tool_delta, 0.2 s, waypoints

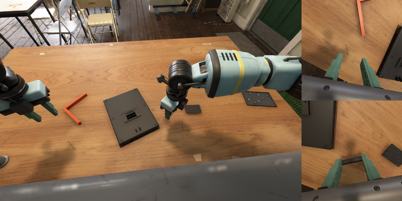R 88 471 279, 1 100 -1, 65 0 76, 44. L -352 376 213, 0 100 0, 89 0 46, 40. Base. Head -6 54. Camera 559, 0 81 59, 100 0 0

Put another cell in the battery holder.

R540470499500500512490 L500500500 B500500500
